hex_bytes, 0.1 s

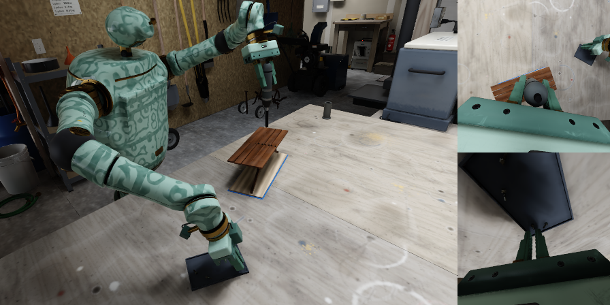R -11 573 460, 36 93 0, -1 0 100, 8. L 113 228 863, 22 91 -35, -85 0 -53, 31. Base. Camera 601, -3 48 87, 100 6 0

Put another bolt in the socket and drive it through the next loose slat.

80C7FD816800800800EAB800800800800800800FFF800800800
